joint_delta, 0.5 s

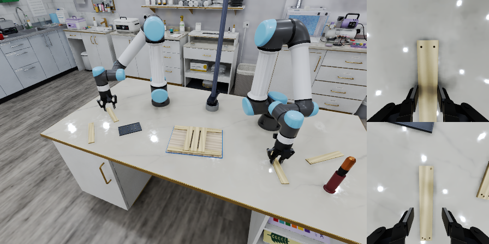R joints -59 -2 136 134 90 64, 366 -670 75, 0 0 -100, 83 -55 0, 54. L joints -30 1 144 145 90 -9, 412 469 26, -1 -1 -100, -36 93 0, 36. Camera 1223 292 805, -73 -32 -60, -39 92 -3

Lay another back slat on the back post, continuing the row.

R499501501502500500500 L500491497488500500496
